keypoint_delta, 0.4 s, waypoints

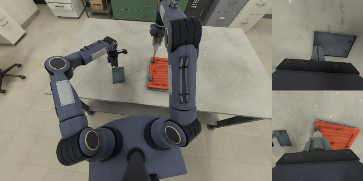R 141 481 604, 0 100 0, 99 0 14, 34. L -158 658 542, 0 100 0, 15 0 -99, 2. Base. Camera 686, 0 89 45, 100 0 0

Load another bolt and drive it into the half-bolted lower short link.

R500506499533501505468501496 L503468497533497510525499499 B500500500
